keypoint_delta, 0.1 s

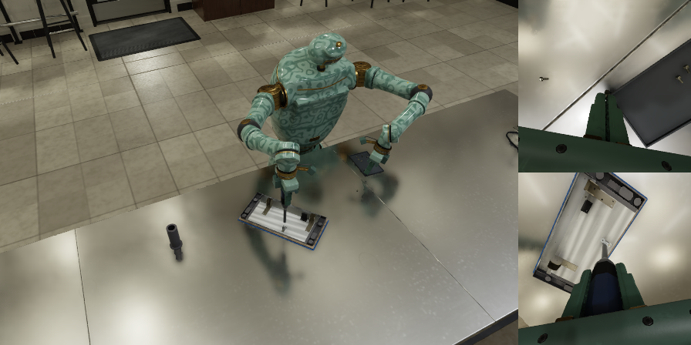R 73 1005 936, 0 100 0, 29 0 -96, 30. L 449 1152 1230, -28 96 -1, 49 15 86, 2. Base. Camera 1192, -2 68 73, 100 2 0

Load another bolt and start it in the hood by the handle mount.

R503503505508500473491500530 L504503493462487479476487483 B500500500
